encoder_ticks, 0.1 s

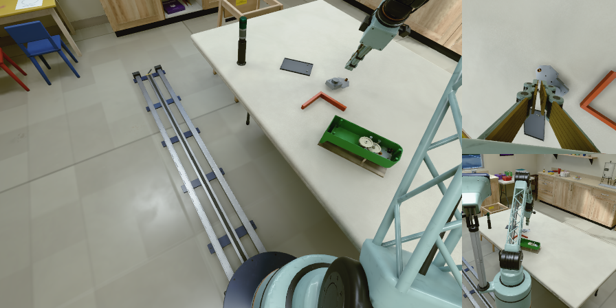R joints 19 39 99 15 23 84, 893 -262 109, 35 -2 -94, -85 42 -32, 6. Torso joints 7. Base. Head 2 57. Camera 50 213 664, 55 2 -84, 4 -100 0
2261,2495,3179,2213,2309,3003,6,7,0,0,2048,2076,2692

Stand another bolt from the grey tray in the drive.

2288,2512,3145,2246,2388,3111,4,7,0,0,2048,2076,2692
